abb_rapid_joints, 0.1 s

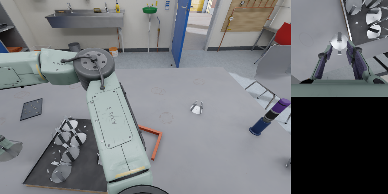R joints -14 112 -85 93 -68 94 134, 463 464 166, 1 0 -100, -43 -90 -1, 43. Torso joints 575. Base. Camera 239 -4 551, 74 -3 -67, -4 -100 0
MoveAbsJ [-13.6,112.5,-84.8,92.5,-67.7,93.7,133.5], vmax, fine, tool0;
g_MoveTo 42.7;
Set_torso [574.9];
Set_base [0.0,0.0,0.0];

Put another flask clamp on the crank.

MoveAbsJ [-7.5,113.6,-83.9,97.6,-65.5,92.7,141.6], vmax, fine, tool0;
g_MoveTo 36.9;
Set_base [0.0,0.1,0.0];
